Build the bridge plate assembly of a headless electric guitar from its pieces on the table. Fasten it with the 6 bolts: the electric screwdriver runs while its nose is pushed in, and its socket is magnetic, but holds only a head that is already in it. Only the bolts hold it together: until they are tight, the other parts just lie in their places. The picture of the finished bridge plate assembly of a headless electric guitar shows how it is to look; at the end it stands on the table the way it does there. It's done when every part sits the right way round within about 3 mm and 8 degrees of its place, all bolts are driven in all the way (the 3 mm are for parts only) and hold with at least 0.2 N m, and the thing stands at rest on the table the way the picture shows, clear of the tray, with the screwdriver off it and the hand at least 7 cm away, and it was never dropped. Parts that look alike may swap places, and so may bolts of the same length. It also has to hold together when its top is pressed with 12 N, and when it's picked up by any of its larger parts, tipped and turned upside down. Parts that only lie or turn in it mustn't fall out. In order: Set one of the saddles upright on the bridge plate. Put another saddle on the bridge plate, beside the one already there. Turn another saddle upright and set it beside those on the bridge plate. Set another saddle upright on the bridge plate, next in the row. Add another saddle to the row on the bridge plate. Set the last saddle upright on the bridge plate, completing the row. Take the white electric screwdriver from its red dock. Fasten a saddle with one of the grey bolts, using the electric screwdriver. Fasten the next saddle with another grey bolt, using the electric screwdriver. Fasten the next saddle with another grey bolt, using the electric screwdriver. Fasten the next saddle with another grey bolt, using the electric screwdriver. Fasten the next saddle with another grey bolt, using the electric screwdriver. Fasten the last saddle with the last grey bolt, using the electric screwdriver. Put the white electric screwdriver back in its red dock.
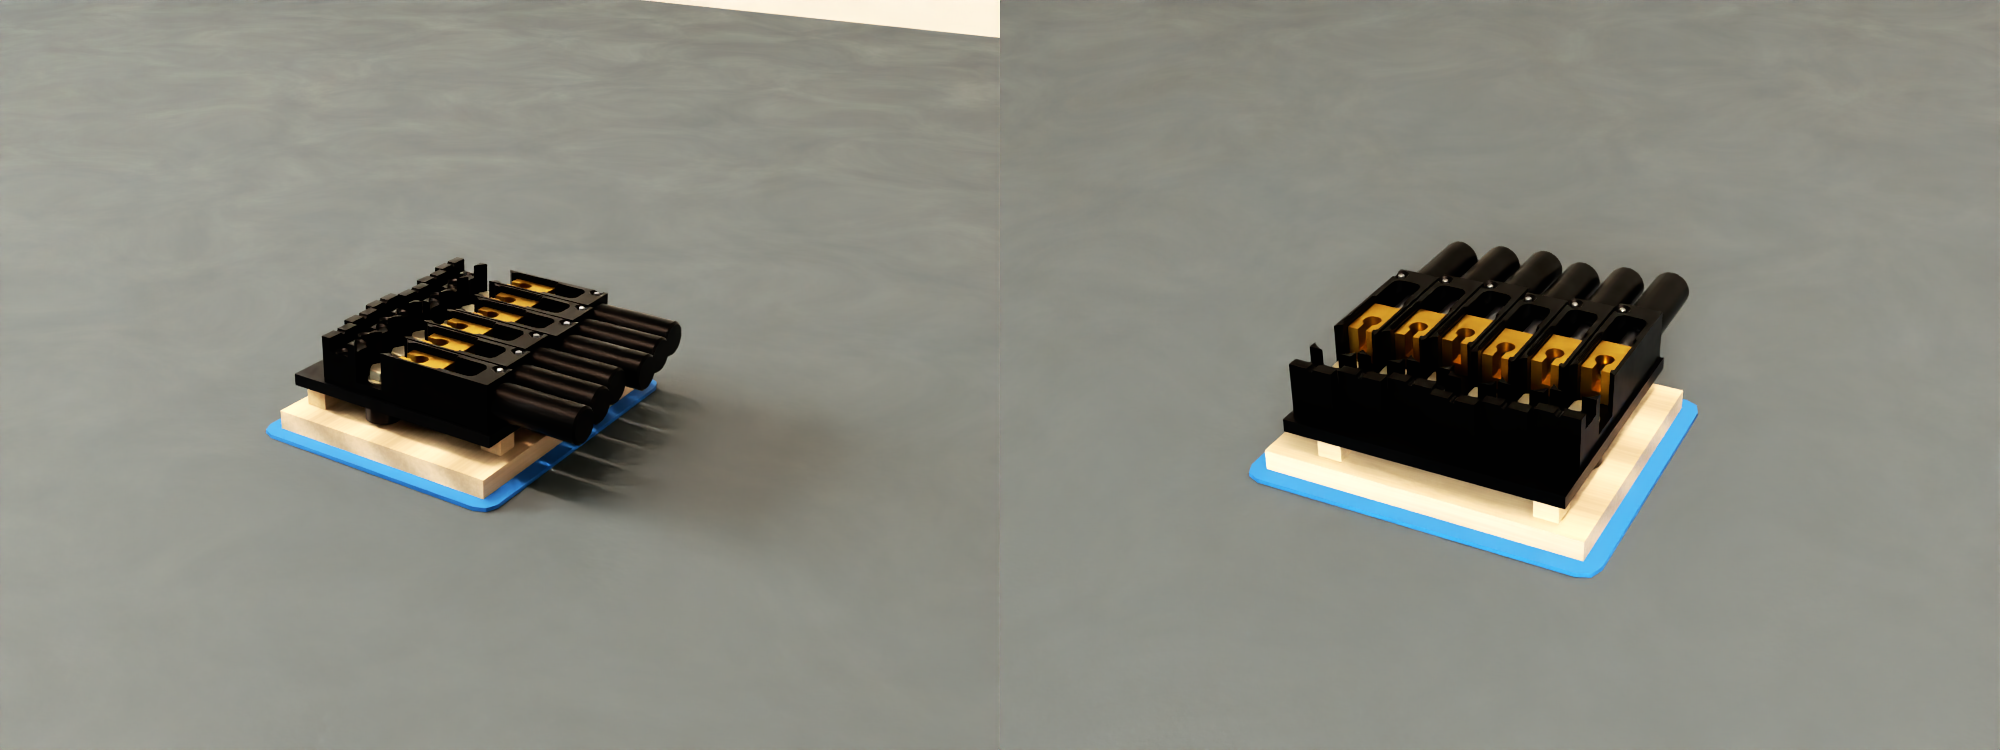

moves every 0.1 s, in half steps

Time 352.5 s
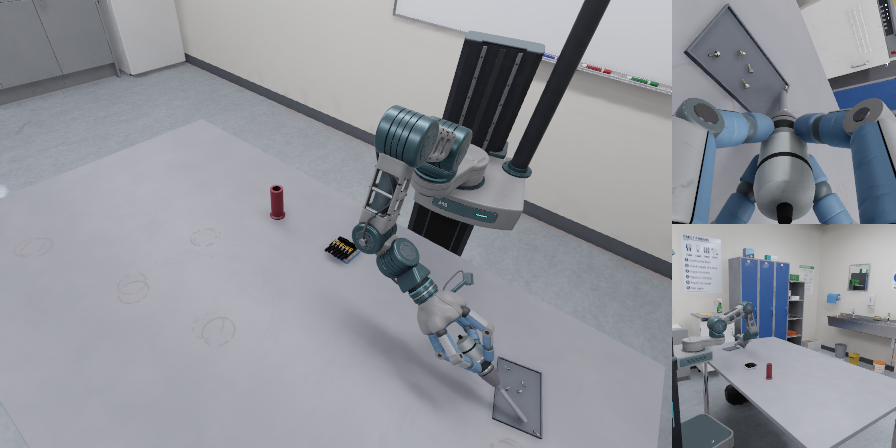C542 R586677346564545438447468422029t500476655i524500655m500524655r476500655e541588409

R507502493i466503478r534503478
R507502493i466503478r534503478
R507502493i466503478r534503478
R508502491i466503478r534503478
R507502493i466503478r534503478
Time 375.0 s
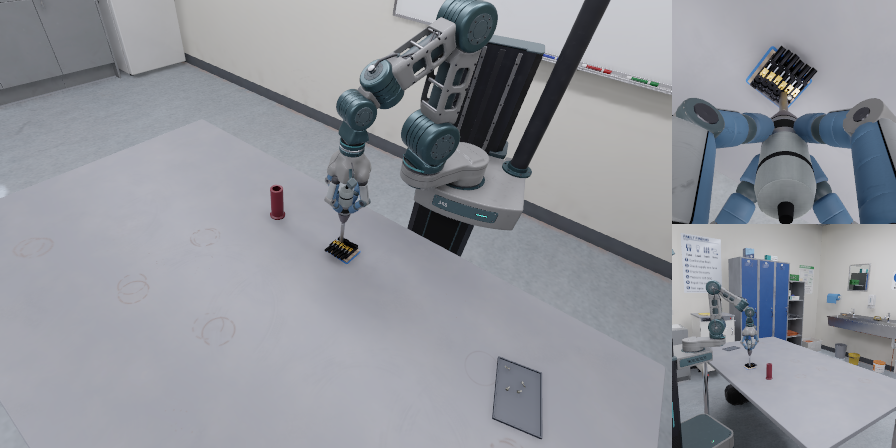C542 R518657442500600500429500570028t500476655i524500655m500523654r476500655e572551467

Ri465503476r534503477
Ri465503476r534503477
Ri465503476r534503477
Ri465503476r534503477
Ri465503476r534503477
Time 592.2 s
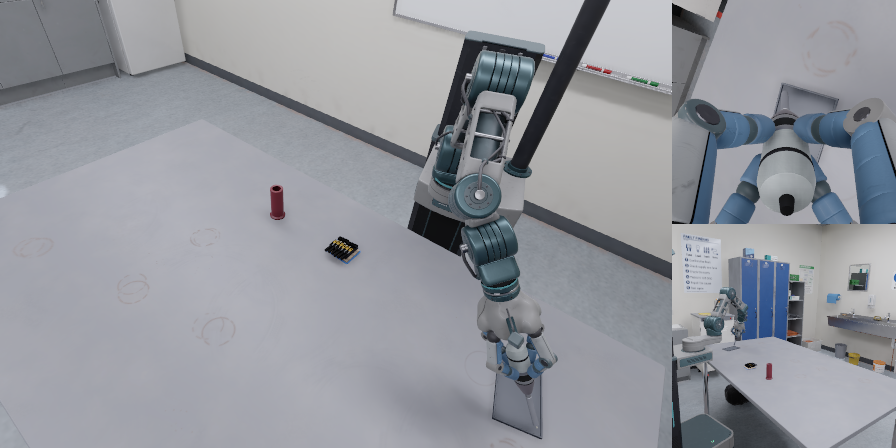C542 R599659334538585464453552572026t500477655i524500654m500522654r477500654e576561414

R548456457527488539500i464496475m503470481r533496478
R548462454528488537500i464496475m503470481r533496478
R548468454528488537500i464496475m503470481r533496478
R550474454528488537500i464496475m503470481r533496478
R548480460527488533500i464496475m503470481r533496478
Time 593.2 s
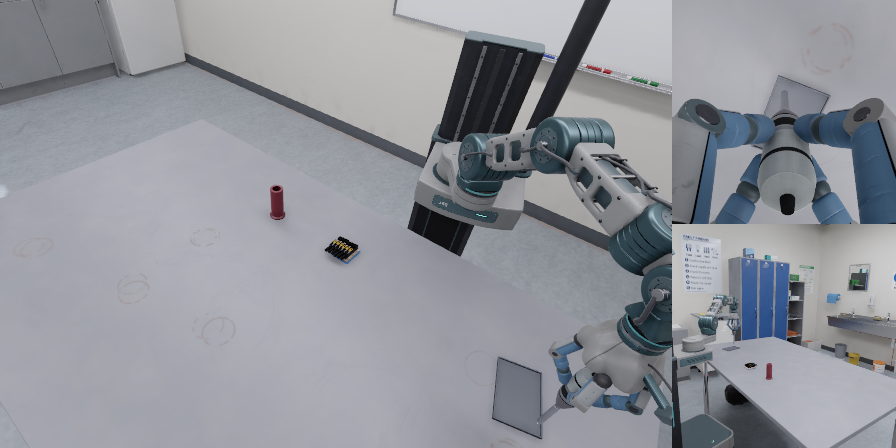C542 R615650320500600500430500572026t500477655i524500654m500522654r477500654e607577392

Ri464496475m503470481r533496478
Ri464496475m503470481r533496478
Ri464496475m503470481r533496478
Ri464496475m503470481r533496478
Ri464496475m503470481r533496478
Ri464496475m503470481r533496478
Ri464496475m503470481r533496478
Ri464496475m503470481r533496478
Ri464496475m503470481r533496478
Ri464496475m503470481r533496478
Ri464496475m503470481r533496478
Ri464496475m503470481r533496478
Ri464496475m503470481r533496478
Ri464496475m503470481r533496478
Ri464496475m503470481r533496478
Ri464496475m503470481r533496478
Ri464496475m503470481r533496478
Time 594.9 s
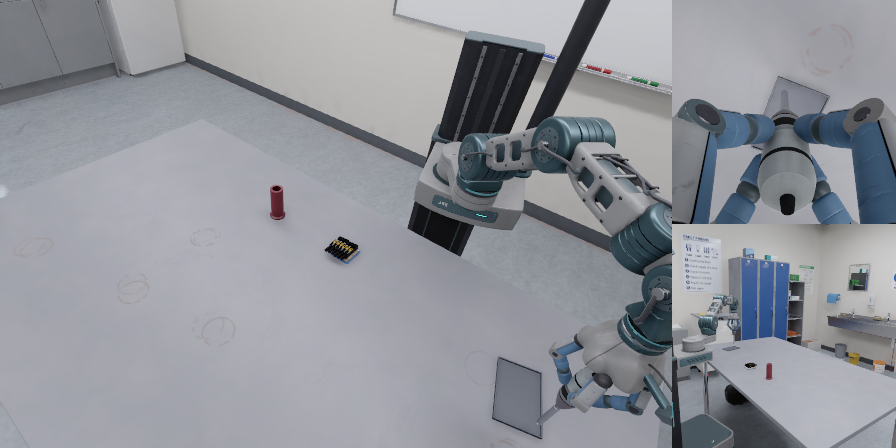C542 R615650320500600500430500572026t500477655i524500654m500522654r477500654e607577392

Ri464496475m503470481r533496478
Ri464496475m503470481r533496478
Ri464496475m503470481r533496478
Ri464496475m503470481r533496478
Ri464496475m503470481r533496478
Ri464496475m503470481r533496478
Ri464496475m503470481r533496478
Ri464496475m503470481r533496478
Ri464496475m503470481r533496478
Ri464496475m503470481r533496478
Ri464496475m503470481r533496478
Ri464496475m503470481r533496478
Ri464496475m503470481r533496478
R499494501i464496475m503470481r533496478
R497484503i464496475m503470481r533496478
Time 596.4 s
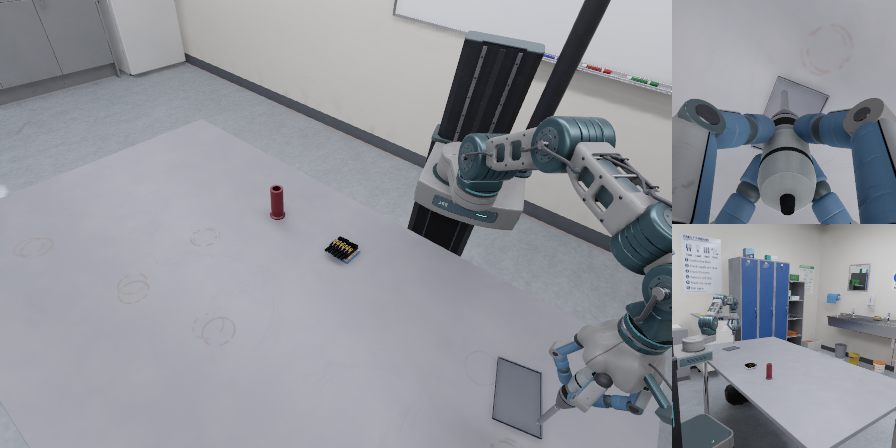C542 R615650321500600500430500572026t500477655i524500654m500522654r477500654e607577392

R491476513i464496475m503470481r533496478
R473472538i464496475m503470481r533496478
R453472563i464496475m503470481r533496478
R441474576i464496475m503470480r533496478e453440568
R441480582i464496475m503470480r533496478
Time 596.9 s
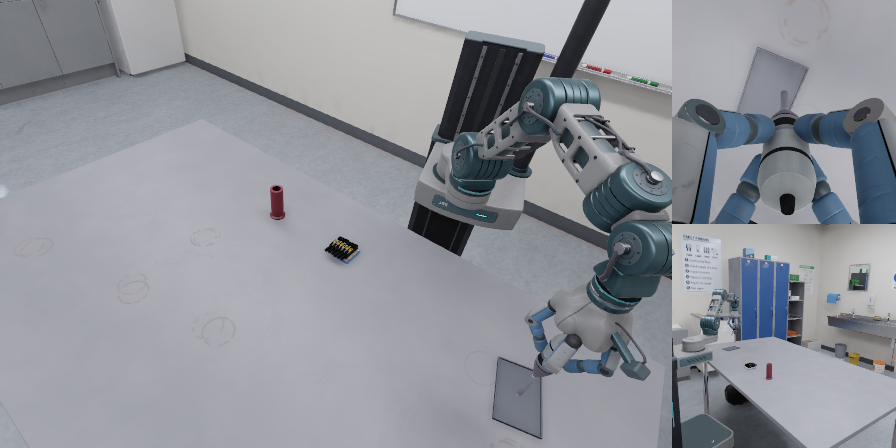C542 R604644334500600499430501572026t500477655i524500654m500522654r477500654e600566403

R440482580503498500500i464496475m503470480r533496478
R440480580i464496475m503470480r533496478
R441482579i464496475m503471480r533496478
R440484580i464496476m503471481r533496479
R438484579i464496476m503471481r533496479
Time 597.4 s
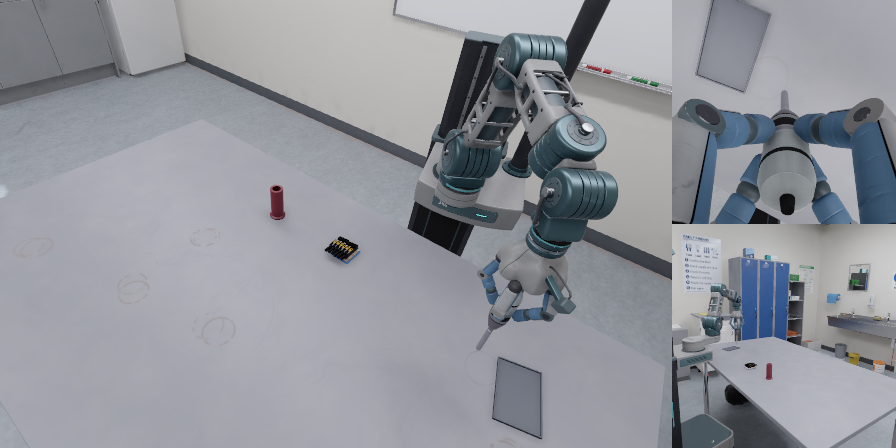C542 R588640355500600499430500571026t500477655i524500655m500522654r477500654e591555423

R437486580i464496475m503471481r533496478
R438488582i464496475m503471481r533496478
R438490582i464496475m503471481r533496478
R440492580i464496475m503471480r533496478e472492572
R440494580i464496476m503471481r533496479
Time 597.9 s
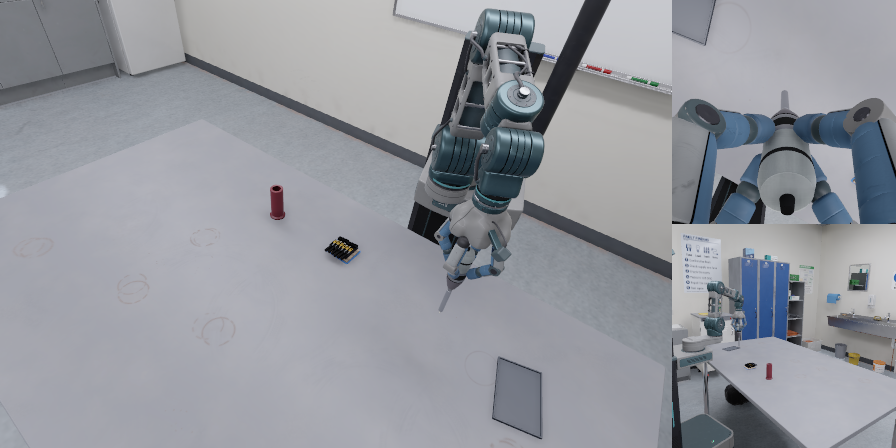C542 R572638377500600499430500571026t500477655i524500654m500522654r477500654e583551443

R437496580500498500500i464496475m503471481r533496478
R438498579i464496475m503471481r533496478
R440500580i464496475m503471481r533496478
R440500580503500500500i464496475m503471481r533496478
R440502580i464496475m503471481r533496478
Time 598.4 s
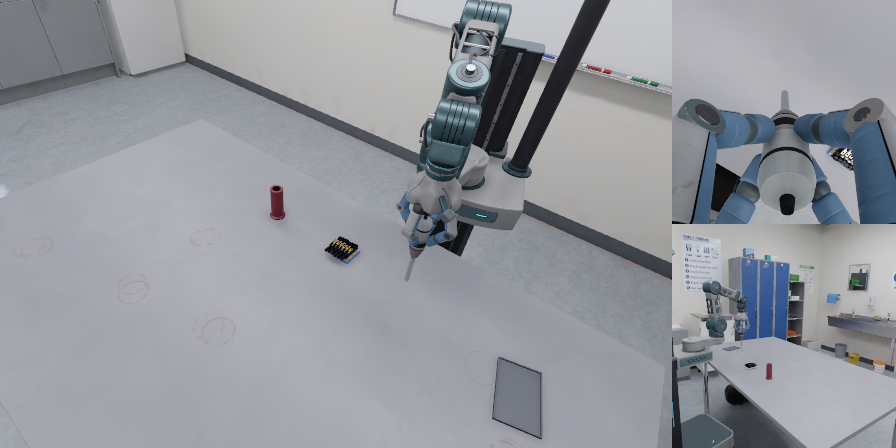C542 R555638399500600499429501570026t500477655i524500654m500522654r477500654e580551462

R440506580i464496475m503471481r533496478
R440508580i464496475m503471481r533496478
R440506580i464496475m503471481r533496478
R438508579i464496475m503471481r533496478e492502541
R440508580i464496475m503471481r533496478
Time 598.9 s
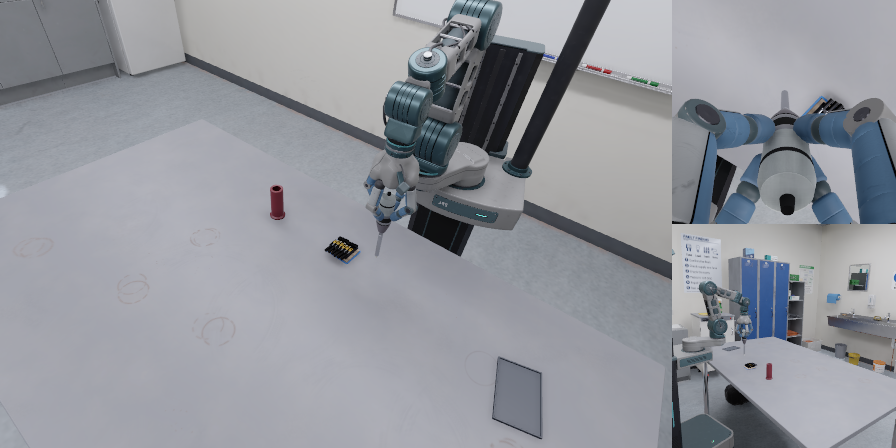C542 R540641418500600499429501570026t500477655i524500654m500522654r477500654e579552474

R440510580501498501500i464496475m503471481r533496478
R447512576i464496475m503471481r533496478
R459526560i464496475m503471481r533496478
R472536539i464496475m503471481r533496478
R485534519i464496475m503471481r533496478
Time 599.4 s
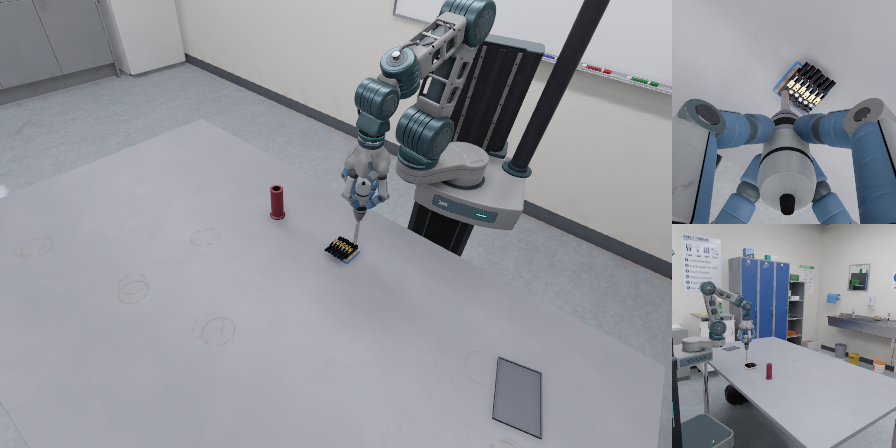C542 R527648436500600500428500570026t500477655i524500654m500522654r477500654e576552479

R496522504500500500500i464496475m503471481r533496478
R500510500i464496475m503471481r533496478
Ri464496475m503471481r533496478
Ri464496475m503471481r533496478
Rt501519490i464496475m503471481r533496478
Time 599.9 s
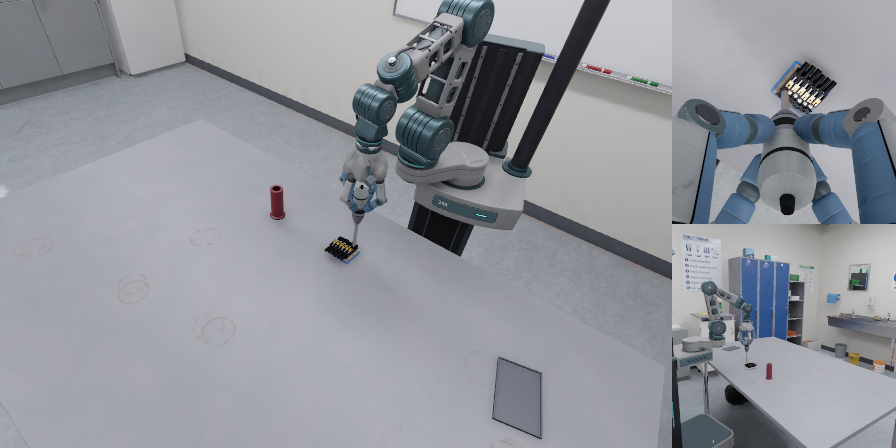C542 R527650436500600500428501570026t500477655i524500654m500522654r477500654e575552478

Ri464496475m503471481r533496478
Ri464496475m503471481r533496478
Ri464496475m503471481r533496478
Ri464496475m503471481r533496478
Ri464496475m503471481r533496478
Ri464496475m503471481r533496478
Ri464496475m503471481r533496478
Ri464496475m503471481r533496478
Ri464496475m503471481r533496478
Ri464496475m503471481r533496478
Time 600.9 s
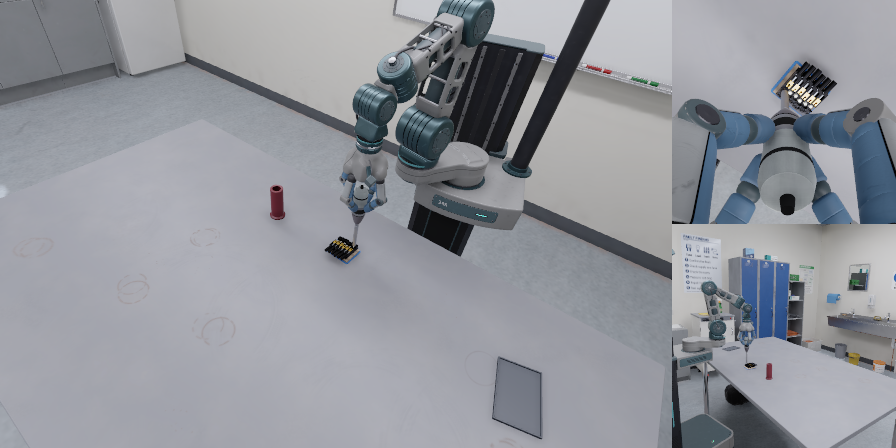C542 R527650436500600500428500570026t500477655i524500654m500522654r477500654e575552478

Ri464496475m503471481r533496478
Ri464496475m503471481r533496478
Ri464496475m503471481r533496478
Ri464496475m503471481r533496478
Ri464496475m503471481r533496478
Ri464496475m503471481r533496478
Ri464496475m503471481r533496478
Ri464496475m503471481r533496478
Ri464496475m503471481r533496478
R500500500i464496475m503471481r533496478
R501504499i464496475m503471481r533496478
R501506499i464496475m503471481r533496478
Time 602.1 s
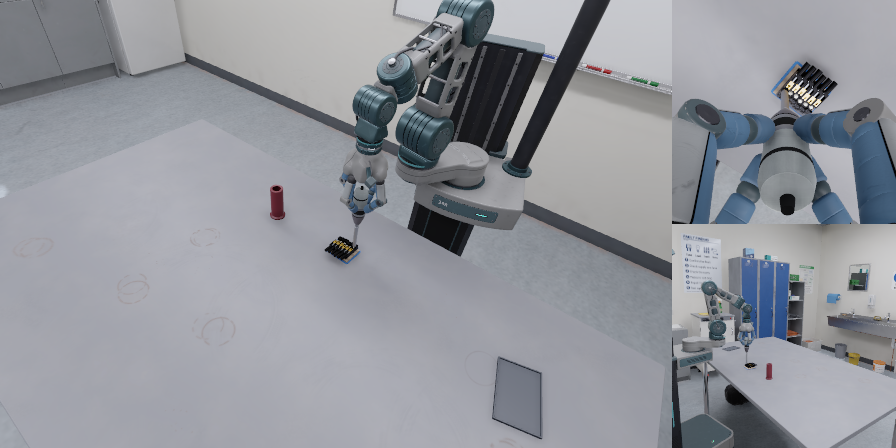C542 R527651436500600500428501570026t500477655i524500654m500522654r477500654e575551478

R500506497i464496475m503471481r533496478
R499504499i464496475m503471481r533496478
Ri464496475m503471481r533496478
R500500500i464496475m503471481r533496478
R501500501i464496475m503471481r533496478
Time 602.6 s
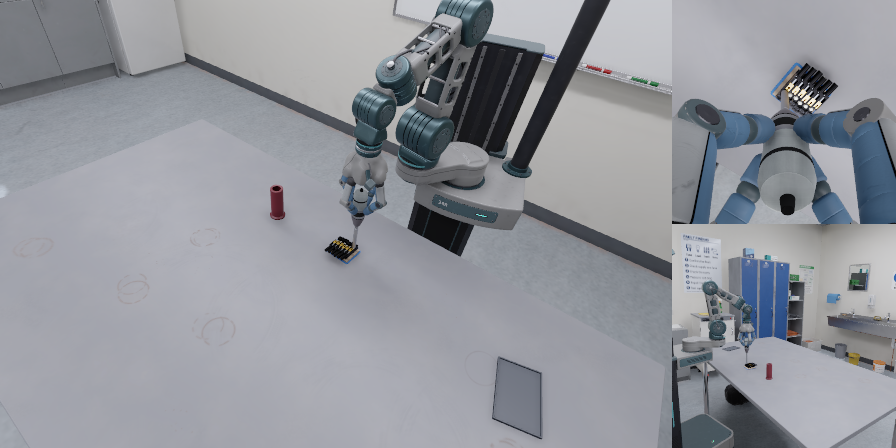C542 R527652435500600500428501570026t500477655i524500654m500522654r477500654e574551477

R500502500i464496475m503471481r533496478
R500502500i464496475m503471481r533496478
R500504500i464496475m503471481r533496478
R500504500i464496475m503471481r533496478
R500502500i464496475m503471481r533496478
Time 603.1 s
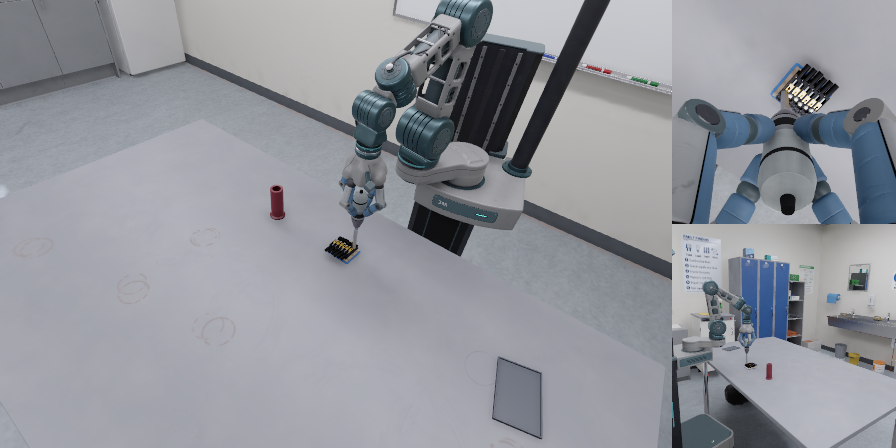C542 R527654435500600500428501570026t500477655i524500654m500522654r477500654e573551476

R500498500i464496475m503471481r533496478
Ri464496475m503471481r533496478
Ri464496475m503471481r533496478
Ri464496475m503471481r533496478
Ri464496475m503471481r533496478
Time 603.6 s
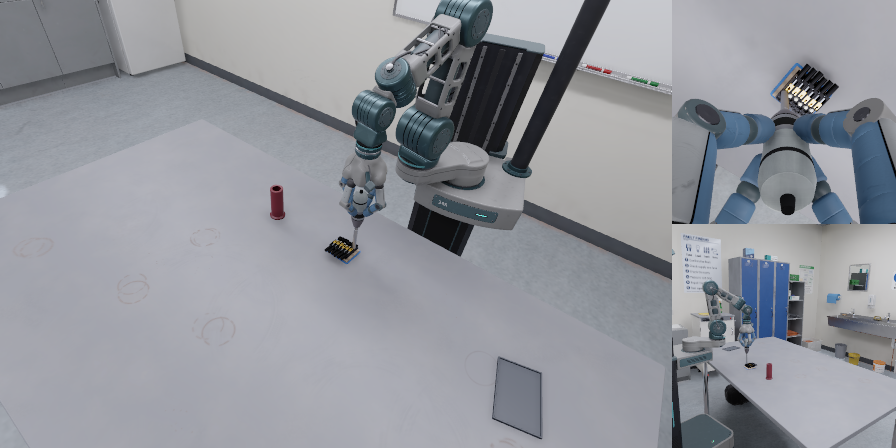C542 R527654435500600500428501570026t500477655i524500654m500522654r477500654e573551476

Ri464496475m503471481r533496478
Ri464496475m503471481r533496478
Ri464496475m503471481r533496478
Ri464496475m503471481r533496478
Ri464496475m503471481r533496478
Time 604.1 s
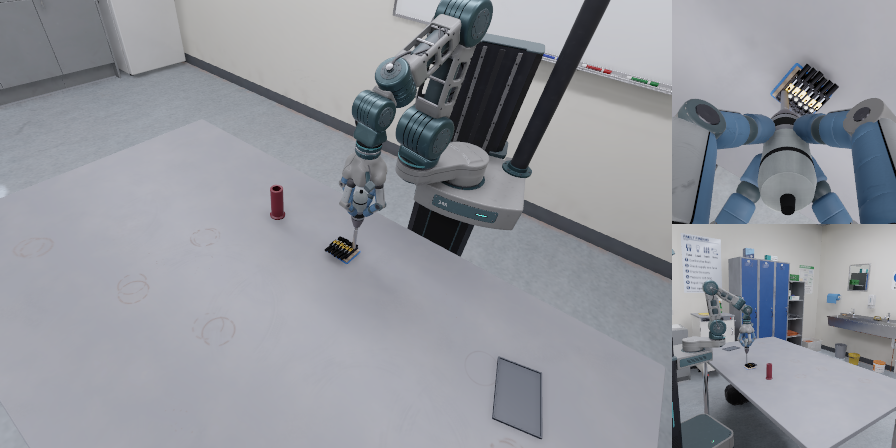C542 R527654435500600500428501570026t500477655i524500654m500522654r477500654e573551476

R500500500i464496475m503471481r533496478
R500502500i464496476m503471482r533496479
R500504500i464496476m503471482r533496479
R500506500i464496475m503471481r533496478
R500508500i464496475m503471481r533496478
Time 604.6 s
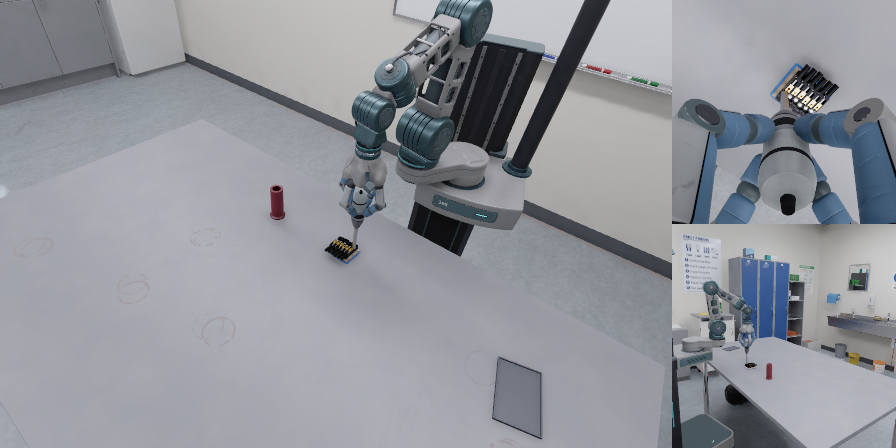C542 R527654435500600500428501570026t500477655i523500654m500522654r477500654e573551476

Ri464496476m503471482r533496479
Ri464496476m503471482r533496479
Ri464496475m503471481r533496478
Ri464496475m503471481r533496478
Ri464496476m503471482r533496479
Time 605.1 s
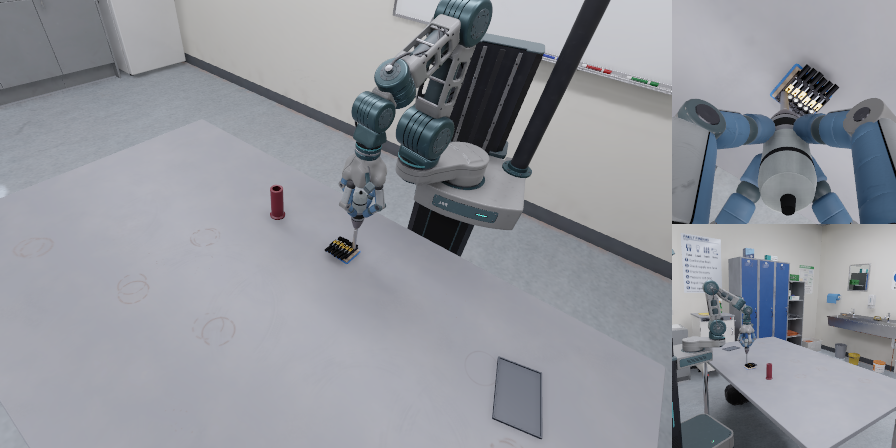C542 R527654435500600500428500570026t500477655i523500654m500522654r477500654e573551476

Ri464496476m503471482r533496479
Ri464496476m503471482r533496479
R501506501i464496475m503471481r533496478
Ri464496476m503471482r533496479
Ri464496476m503471482r533496479
